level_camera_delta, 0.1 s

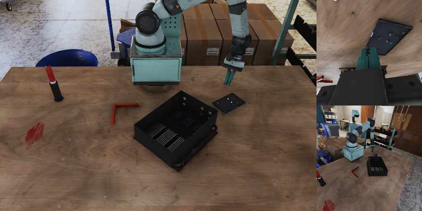R 363 818 1072, -23 89 -39, 87 0 -49, 6. Camera 897, 0 67 74, 100 0 0

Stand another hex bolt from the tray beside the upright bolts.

R500497520514510491498
